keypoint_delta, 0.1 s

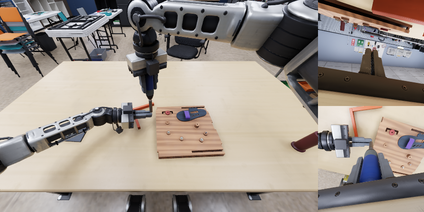R -35 254 329, -1 100 2, 87 0 50, 32. L -45 404 328, 96 20 22, -23 1 97, 3. Base. Head 0 47. Camera 1249, 0 73 68, 100 0 0

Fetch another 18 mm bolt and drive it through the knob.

R500503500508500503490500493 L500499500502498495500498504 B500500500
